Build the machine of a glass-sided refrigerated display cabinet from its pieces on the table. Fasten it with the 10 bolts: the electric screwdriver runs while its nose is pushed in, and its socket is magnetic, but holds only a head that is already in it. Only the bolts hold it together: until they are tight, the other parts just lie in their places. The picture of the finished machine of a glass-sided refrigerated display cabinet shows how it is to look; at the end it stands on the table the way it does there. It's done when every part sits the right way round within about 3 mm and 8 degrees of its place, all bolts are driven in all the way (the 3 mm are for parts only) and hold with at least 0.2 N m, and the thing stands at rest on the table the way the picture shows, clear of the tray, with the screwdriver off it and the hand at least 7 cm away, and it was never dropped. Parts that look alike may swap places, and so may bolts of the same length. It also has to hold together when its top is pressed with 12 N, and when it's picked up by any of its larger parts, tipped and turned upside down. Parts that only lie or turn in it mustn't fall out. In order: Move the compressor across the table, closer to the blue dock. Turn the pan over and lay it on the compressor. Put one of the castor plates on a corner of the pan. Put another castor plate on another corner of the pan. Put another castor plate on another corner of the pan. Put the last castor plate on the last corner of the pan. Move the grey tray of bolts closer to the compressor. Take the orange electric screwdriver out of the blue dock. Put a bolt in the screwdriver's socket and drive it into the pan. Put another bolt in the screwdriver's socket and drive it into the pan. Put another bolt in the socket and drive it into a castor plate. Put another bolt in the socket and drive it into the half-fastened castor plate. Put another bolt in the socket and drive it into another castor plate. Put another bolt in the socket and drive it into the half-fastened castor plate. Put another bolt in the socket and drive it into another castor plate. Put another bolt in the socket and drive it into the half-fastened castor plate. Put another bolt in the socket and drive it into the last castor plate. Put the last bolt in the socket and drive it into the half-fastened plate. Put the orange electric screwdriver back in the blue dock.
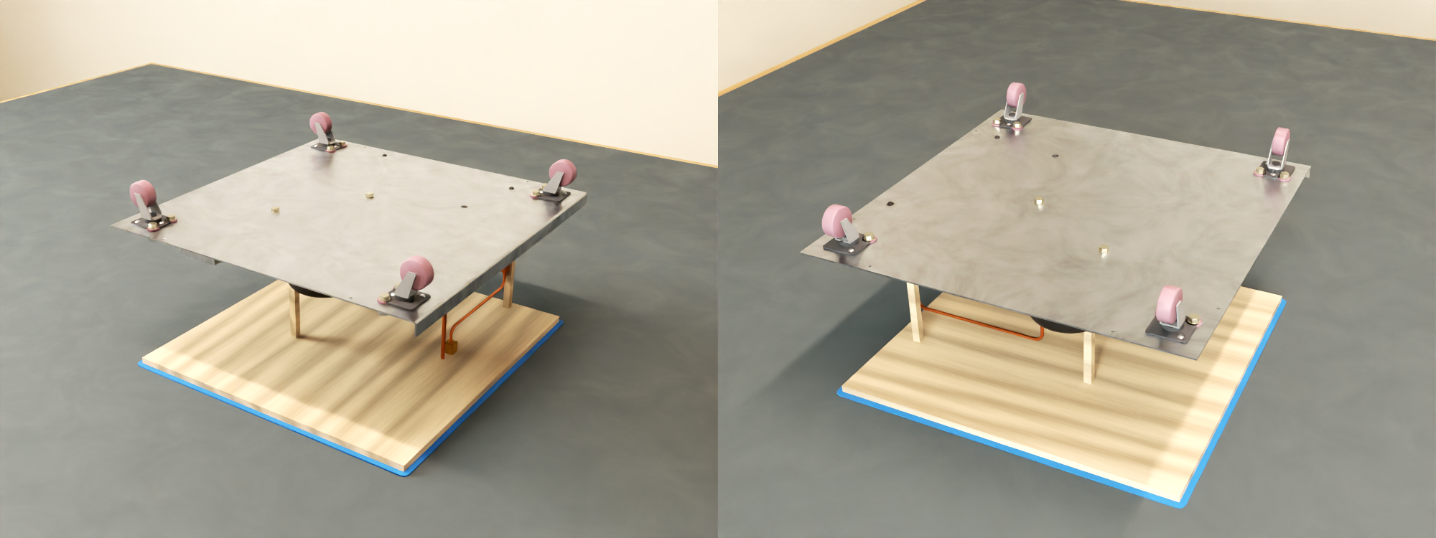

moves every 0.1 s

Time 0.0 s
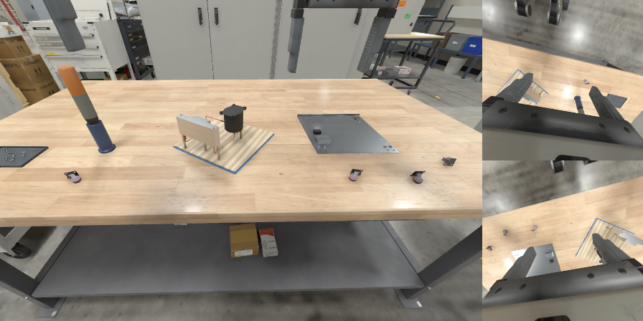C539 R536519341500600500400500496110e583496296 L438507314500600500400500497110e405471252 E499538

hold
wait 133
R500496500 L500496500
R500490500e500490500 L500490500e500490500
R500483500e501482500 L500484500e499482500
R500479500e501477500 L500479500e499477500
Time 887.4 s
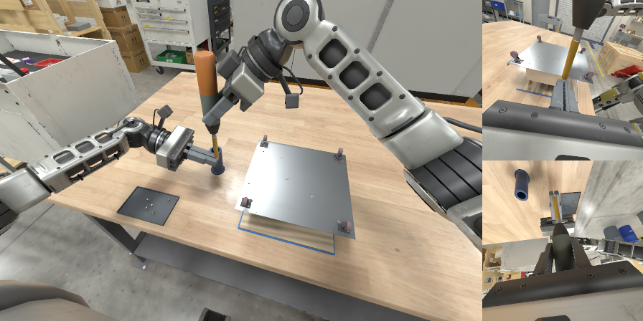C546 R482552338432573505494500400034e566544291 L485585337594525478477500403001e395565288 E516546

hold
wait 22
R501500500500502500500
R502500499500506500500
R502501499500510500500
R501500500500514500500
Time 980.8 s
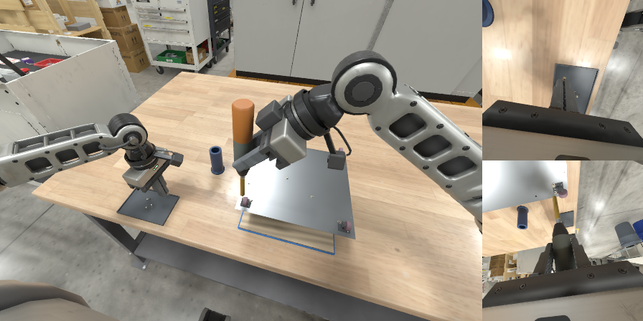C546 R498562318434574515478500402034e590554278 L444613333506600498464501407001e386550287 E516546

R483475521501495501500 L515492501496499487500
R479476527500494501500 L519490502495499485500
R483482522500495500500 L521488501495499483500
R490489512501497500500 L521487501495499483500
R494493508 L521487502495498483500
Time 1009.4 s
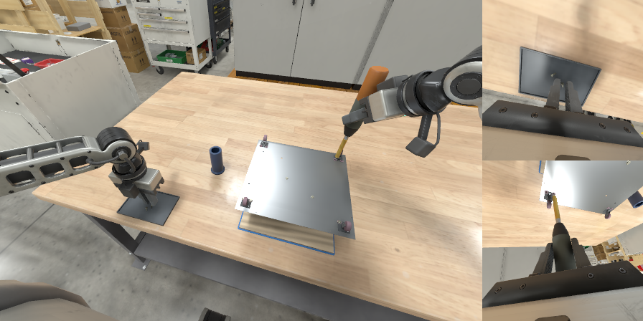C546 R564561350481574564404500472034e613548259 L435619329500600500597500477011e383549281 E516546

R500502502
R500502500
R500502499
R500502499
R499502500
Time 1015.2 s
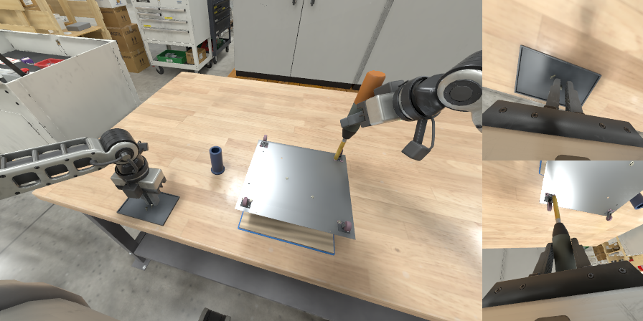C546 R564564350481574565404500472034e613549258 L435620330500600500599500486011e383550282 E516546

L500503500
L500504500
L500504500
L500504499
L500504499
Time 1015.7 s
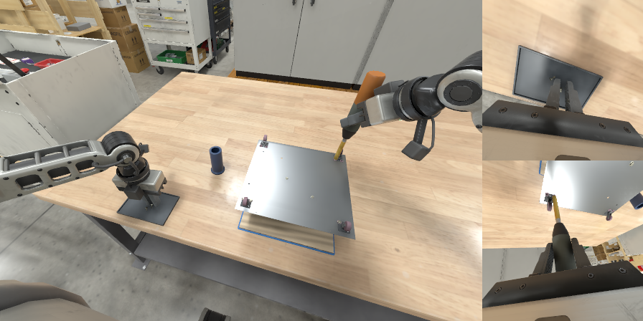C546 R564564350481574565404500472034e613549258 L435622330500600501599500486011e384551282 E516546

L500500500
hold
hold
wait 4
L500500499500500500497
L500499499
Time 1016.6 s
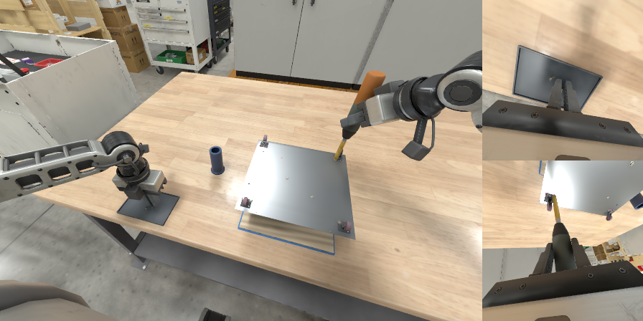C546 R564564350481574565404500472034e613549258 L435622330500600501599500486006e384551282 E516546

L500499500500500500497
hold
L500500500
L500500500500500500505
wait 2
L501500499
L505500498
L506500497500500500514
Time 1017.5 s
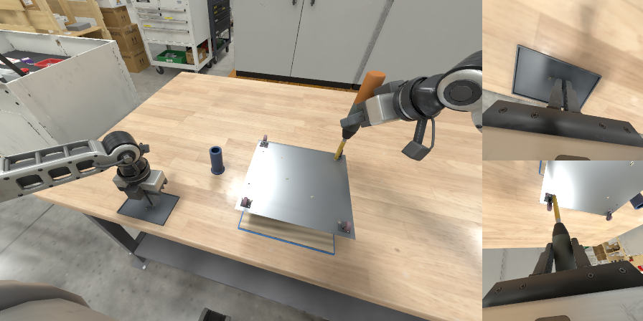C546 R564564350481574565404500472034e613549258 L436622330500600501599500486006e384551282 E516546

L504500499500500500505
L501500500500500500496
L500500500500500500496
L500499498500499500500
L500499495500497500500
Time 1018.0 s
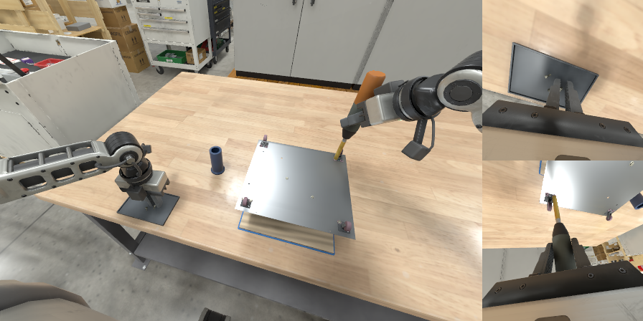C546 R564564350481574565404500472034e613549258 L437622329500600500599500487011e384552282 E516546

L499500493500495500500
L499501492500494500500
L500500492500494500500
L500500492500494500500
L500500494500495500500
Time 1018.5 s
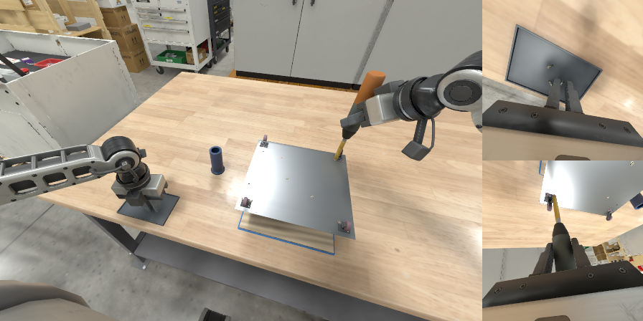C546 R564564350481574565404500472034e613549258 L437622325500600500600500497011e383550280 E516546

L500500497
hold
hold
hold
hold
hold
L500501500
hold
L500502500
L500500500
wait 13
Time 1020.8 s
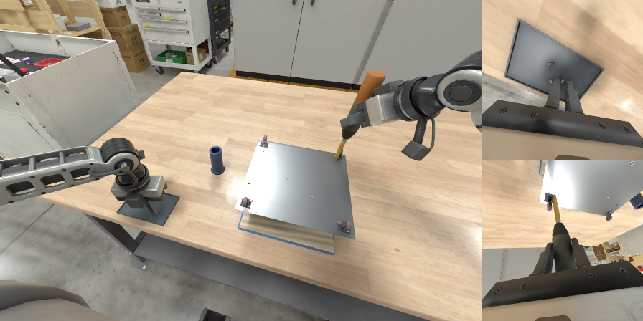C546 R564564350481574565404500472034e613549258 L437622324500600500600500499011e382550280 E516546

L500500499500500500503
R500500499 L499500499
R500501499 L499500498500500500495
R500502499
R500503499 L500500499500500500497
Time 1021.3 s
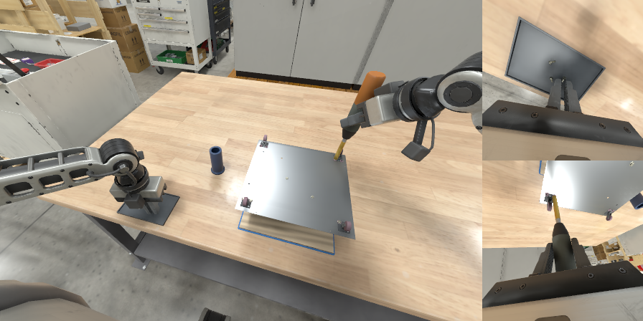C546 R564564350481573565404500472034e613549258 L437622324500600500600500499001e382549280 E516546

R500504500 L500500500
R500505500 L500500500500500500497
hold
hold
R501504499 L500500500500500500505
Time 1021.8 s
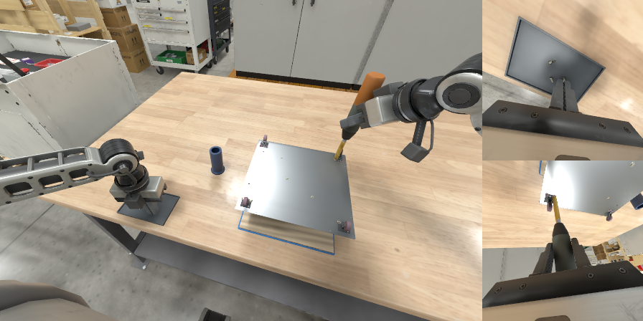C546 R564564350481573565404500472034e613549258 L437622324500600501600500500001e382549280 E516546

hold
hold
R500505500
hold
hold
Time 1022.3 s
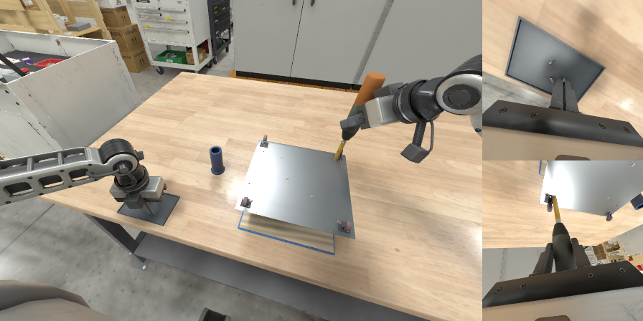C546 R564564350481573565404500472034e613549258 L437622324500600501600500500002e382549280 E516546

hold
hold
L500496500
L500492500
L500488501
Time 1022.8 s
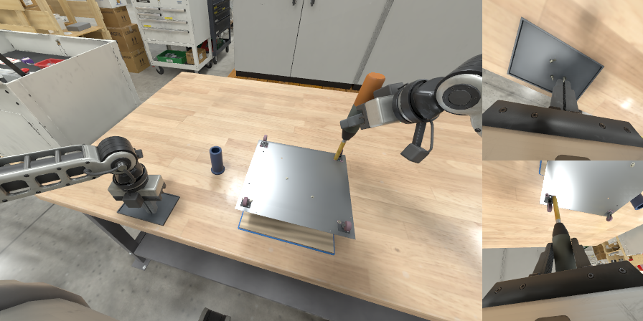C546 R564564350481573565404500472034e613549258 L437620324500600501600500499002e382548280 E516546

L500487501
L500488501
R500505500 L500491500
L500495500
hold
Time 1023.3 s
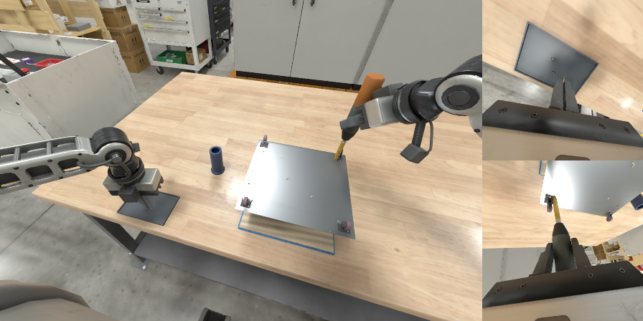C546 R564565350481573565404500472034e613549258 L437615324500600501600500499002e381546280 E516546

hold
hold
R500504499
hold
hold
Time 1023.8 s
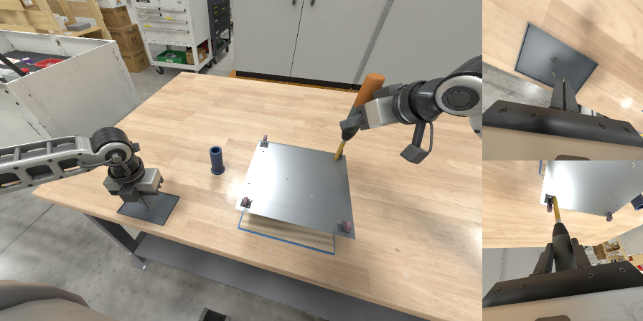C546 R564565350481573566404500472034e613549258 L437615324500600501600500500002e381546280 E516546

R500505500
hold
hold
hold
R500505500
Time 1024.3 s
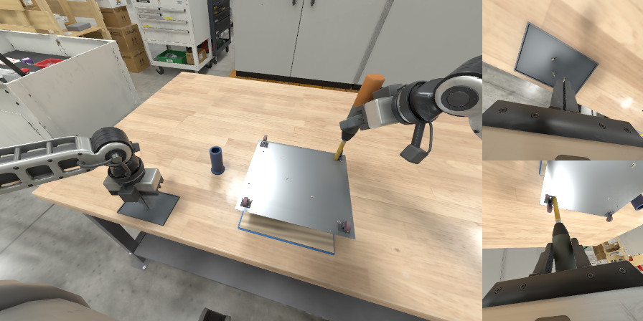C546 R564565350481573565404500472034e613549258 L437615324500600501600500500002e381546280 E516546

hold
hold
hold
hold
hold
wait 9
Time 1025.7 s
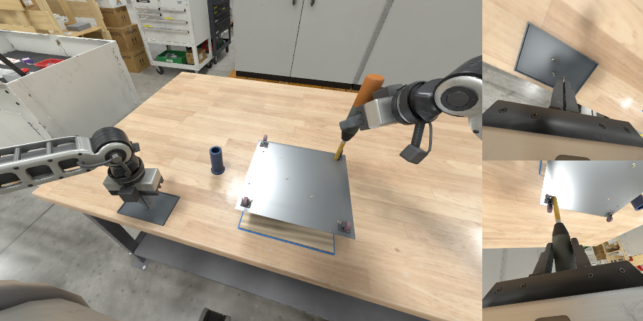C546 R564565350481573565404500472034e613550258 L437615324500600501600500500002e381546280 E516546

hold
hold
R500502500 L502500500500501499490
R499496499 L504499501501503498500
R493490499 L506497503503505497500
R483484497 L508495504505507495500
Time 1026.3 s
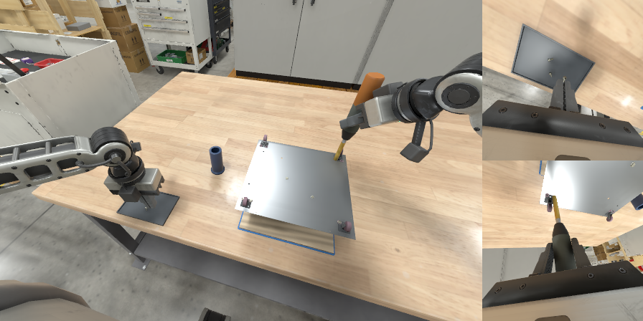C546 R564564350482574565404501472034e612549259 L438614324503600502600497495001e380545279 E516546

R469480495 L510494504506509492500
R461485494 L512494505507511490500
R462490495 L515493506508513490500
R469492496 L515492505508513490500
R475493497 L516491505508513489500
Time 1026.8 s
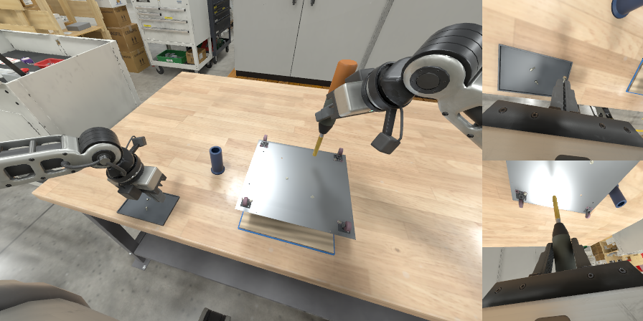C546 R547558347481574564404500472034e605547269 L445611327519597512596484475001e378539277 E516546

R477495497 L516492506508513489500
R477495497 L515492506508513490500
R476494497 L515491505508513490500
R476494497 L515491505508513489500
R477494496 L515491505508513489500
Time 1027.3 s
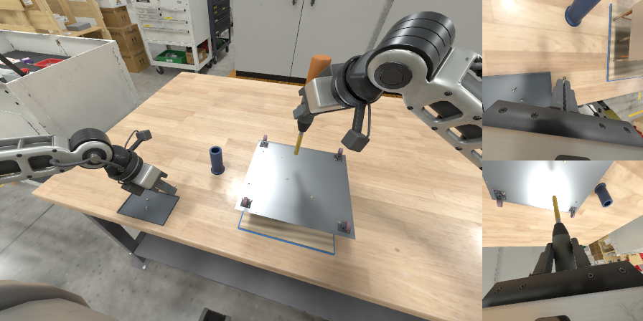C546 R533555346481574564404500472034e598546276 L454606330544588519580471447001e377535276 E516546

R477494497 L515490505508513489500
R477494497 L515490505508513490500
R477495496 L515491505509513490500
R477495496 L516491504509514489500
R477494497e485493510 L515491503508514489500
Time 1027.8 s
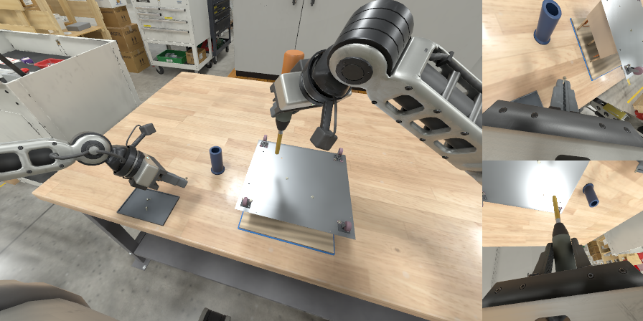C546 R520552344481574564404500472034e589545282 L462600333565574518557468425001e377537276 E516546

R477494497 L515491503508513490500
R477495496 L515491503508513490500
R476495496 L515491503508513490500
R477494497 L514490503509513489500
R477494496 L514490502509514489500
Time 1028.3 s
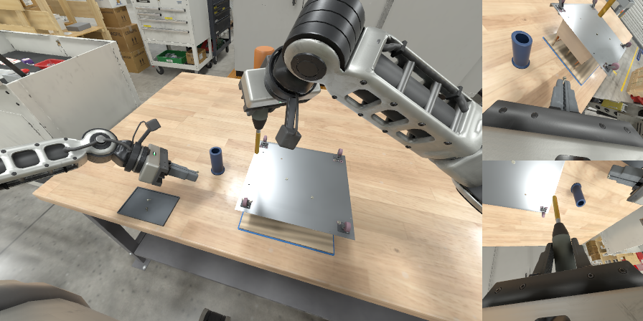C546 R508551342481574564404500472034e579542288 L470596335580559511533471410001e380546277 E516546

R477495496 L514490502508514490500
R477495496 L514490503508513490500
R478494496 L513491503508513490500
R480494497 L513491502509513490500
R482495497 L513490501509513490500
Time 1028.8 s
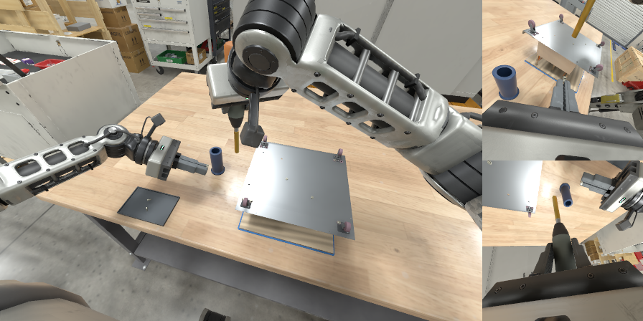C546 R496548341481574564404500472034e569539291 L477591336591541496504482402001e387560280 E516546

R482496497 L513490501508513490500
R483497498 L512491502507512491500
R486498498 L510493501506510492500
R489499498501499501500 L508495501504507494500
R490500498 L505496501503505496500
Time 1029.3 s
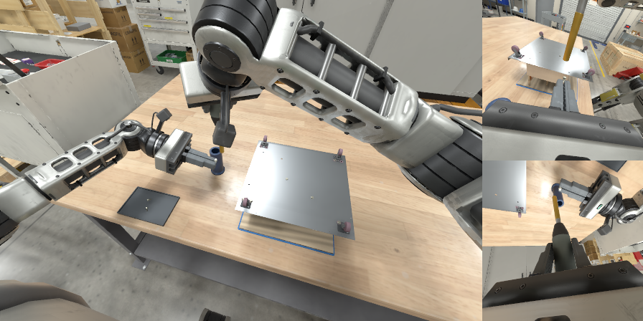C546 R487547339480574565404500471034e561538293 L484586337594526479479498402001e396568285 E516546

R492501499500500500500 L503497500502503497500
R496503499
R499504499 L500500500
R499505499
R499503500
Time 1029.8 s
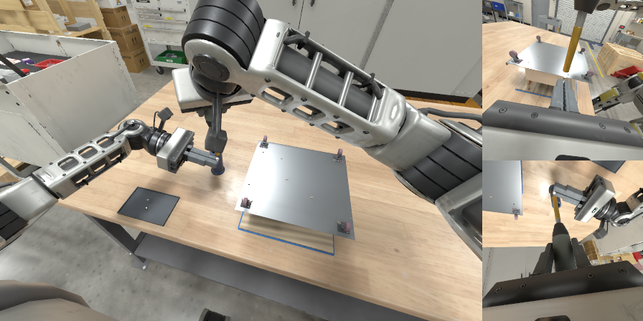C546 R484549339480574564404499472034e560539293 L485586337594524477477500403001e397569286 E516546

hold
R500499499
hold
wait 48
R500501499
R500503498e503500500
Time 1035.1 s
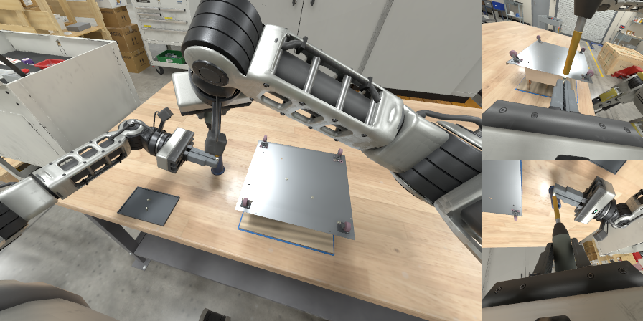C546 R484551339480574564404499471034e560539293 L485586337594524477477500403001e397569286 E516546

R500504499
R500503500 L500499500
R500502500
R500502499
R500502499
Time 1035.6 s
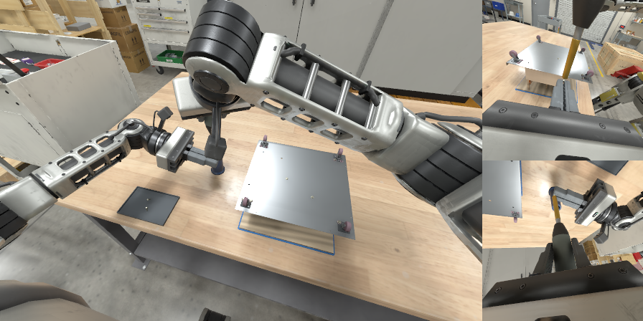C546 R484552339480574565404500472034e560539292 L485585337594524477477500403001e397569286 E516546

R500503500
R500499500
R500498499500500500500
R500498499
hold
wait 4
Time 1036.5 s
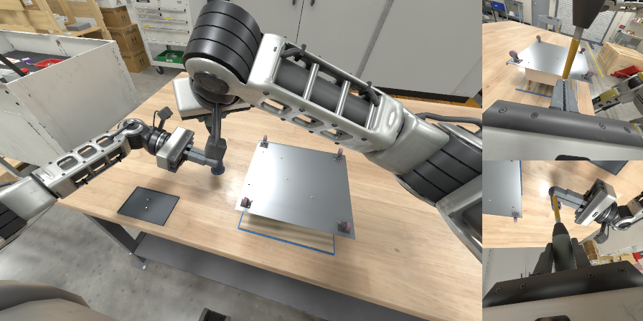C546 R484552339480574565404500471034e560540292 L485585337594524477477500403001e397569286 E516546

hold
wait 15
R500500499500497500500
R500500499500493500500
R500500499500489500500
R499500499500485500500
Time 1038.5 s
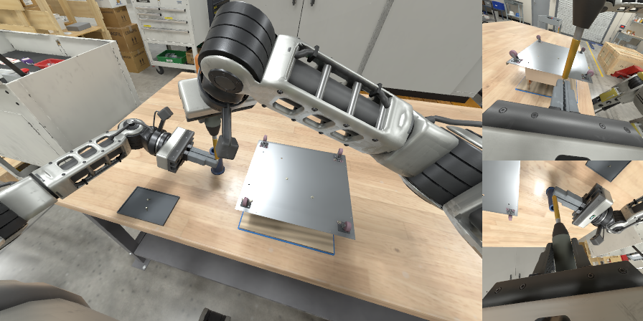C546 R484552339474573563407500462034e563540292 L485585337594524477477500403001e397569286 E516546

R499500499500483500500
R500500499500482500500
R500500499500482500500
R500499499500483500500
R499499499500483500500
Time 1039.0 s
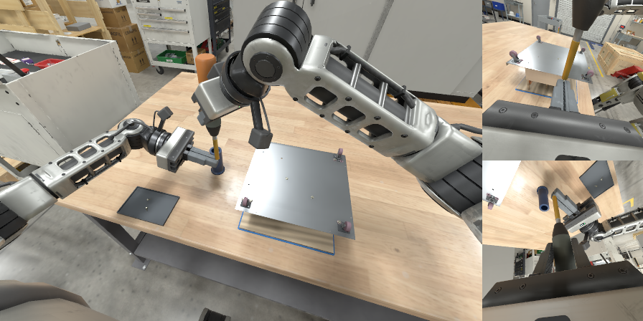C546 R483552338455573551425500434034e570543290 L485585337594524477477500403001e397569286 E516546

R499499499500482500500
R500499499500482500500
R500499499500482500500
R500499498500482500500
R499499498500483499500
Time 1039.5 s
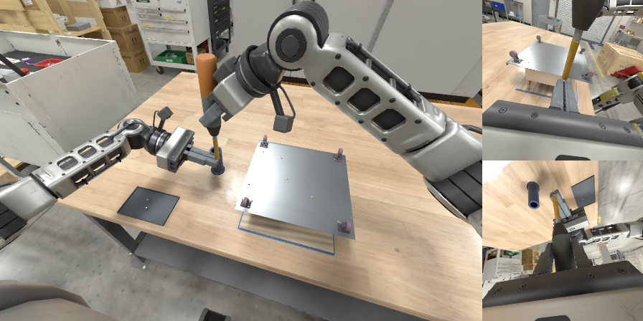C546 R483552338439573531455500411034e573544289 L485585337594524477477500403001e397569286 E516546

R500499498500483499500
R500499499500482500500
R500499499500482500500
R500499499500483499500
R500499499500486499500
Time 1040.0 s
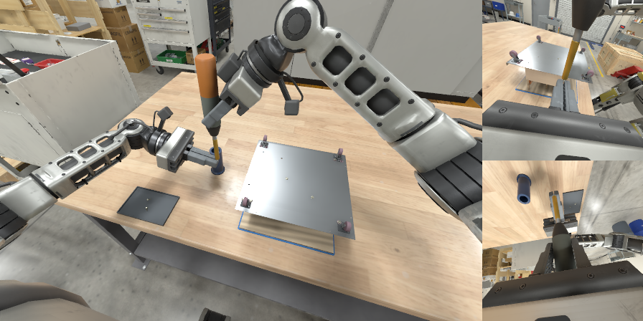C546 R483552337433573509486499401034e570543290 L485585337594524478477500403001e397569286 E516546

R501499499500490500500
R501500499500495500500
hold
hold
hold
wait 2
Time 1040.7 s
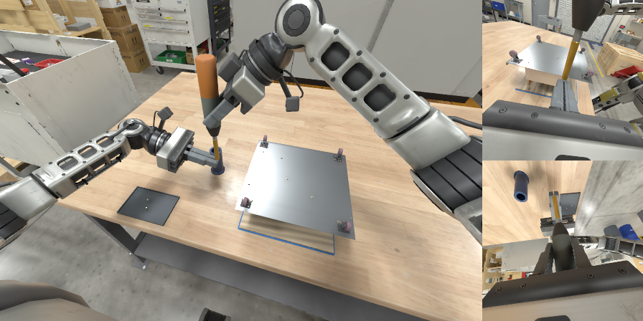C546 R483553337432573505493500400034e568543290 L485585337594524477477500403001e397569286 E516546

hold
hold
hold
hold
hold
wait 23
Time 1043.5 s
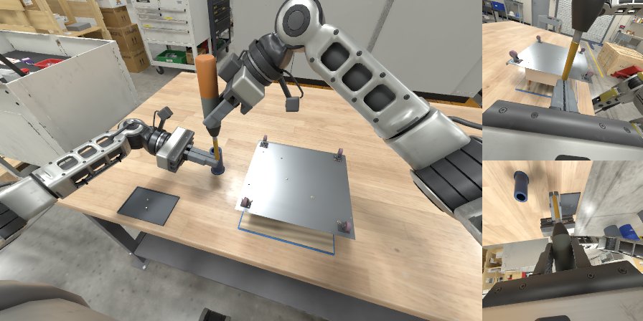C546 R483553337432573505493500400034e568543290 L485585337594524477477500403001e397569286 E516546

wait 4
L500500500500500500514
L500500500500500500508
hold
R500499500
L500500500500500500505
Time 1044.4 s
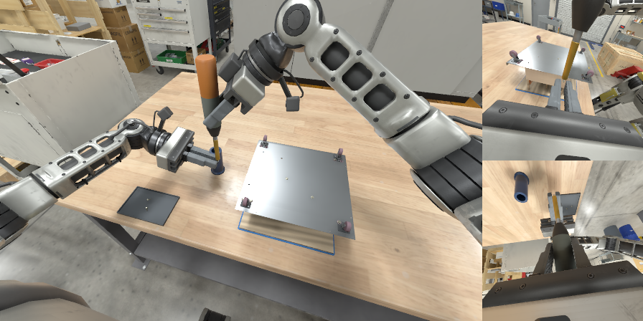C546 R483553337432573505493499400034e568543291 L485585337594524477477500403008e397569286 E516546

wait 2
L500500499
R500498500 L499500500
R501493500 L494499501
R504487500 L488498504500499501500
R513487501 L484499508498497502500
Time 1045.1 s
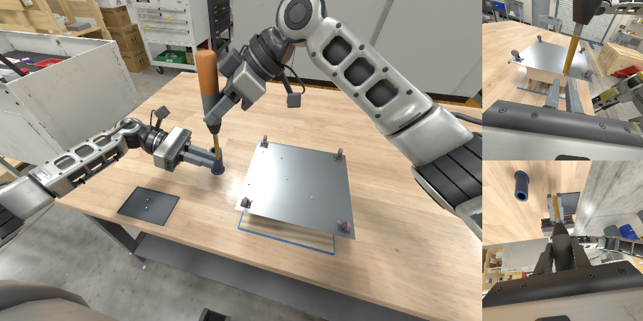C546 R483551337432573504493499400034e568541291 L483585337594524478477500403013e396568286 E516546

R524490503500501500500 L484499511495494504500
R534496505500502500500 L488500514493490506500
R541500505500502501500e529502491 L493500516492488507500
R545503505500503500500 L495500517492487507500
R547504505500503500500 L495500517492486508500
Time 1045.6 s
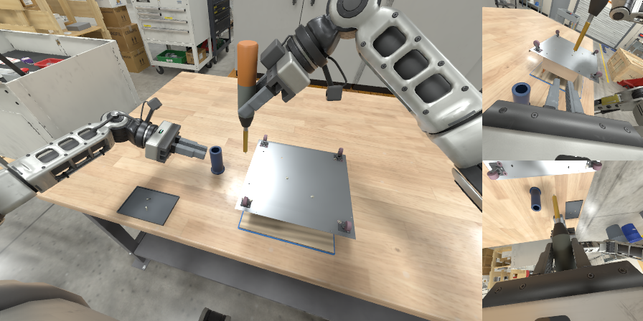C546 R502548340432573507489500401034e581541287 L476584346594533492496486401013e392563286 E516546

R546504504500502500500 L494501514491486508500
R546503505500502500500 L493502513491486508500
R547503506500503500500 L492503511491487508500
R547503506500503500500 L492503509491487508500
R546504505500503500500 L491504508491486508500
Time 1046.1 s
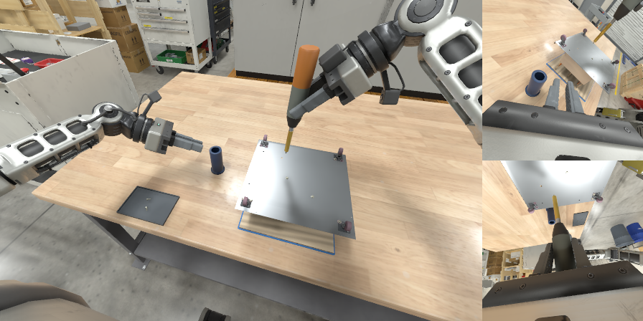C546 R528551343433573511484500401034e594544279 L472586352588547509525471408013e388556285 E516546

R546504505500503500500 L490504507491486508500
R546504505500502500500 L490505505491487508500
R547503506500502500500 L490505503491487508500
R545503505500503500500e513493490 L490506501491486508500
R542502505500503500500 L489506500491486508500
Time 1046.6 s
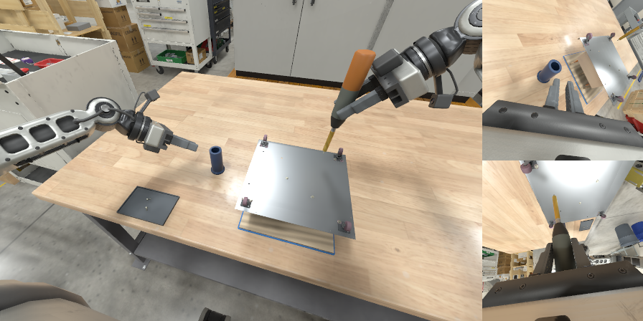C546 R554553346433573514479500402034e602543273 L467589355575562521553462424013e384548284 E516546

R536504504500502500500 L488506499491486508500
R528505503500502500500 L488508499491486508500
R519507502 L488508497491487508500
R511511501 L487508494491487508500
R505512501 L486508493491486508500
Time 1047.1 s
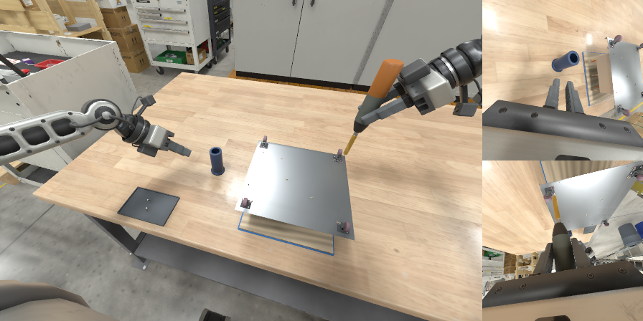C546 R567558347434573516477500403034e604543271 L461593354560575526573461445013e382543284 E516546

R503510500 L486509491490486508500
R501505500 L486509490491486508500
L486509489491487508500
L485509487491487508500
L484510486491486508500
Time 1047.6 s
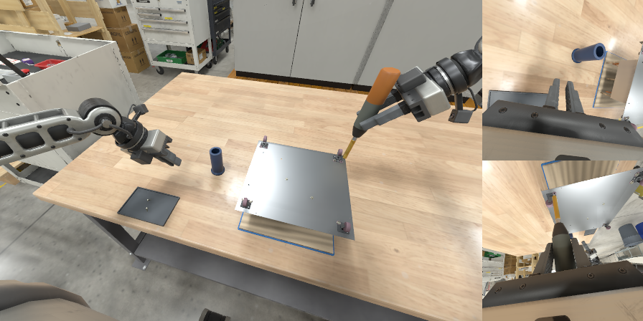C546 R568562347434573516477500403034e604545270 L452599348539589525591467475013e381541283 E516546

L484511484490486508500
L484511483490487508500
L483511482491487509500
L483512480491486509500
L483512478491486508500
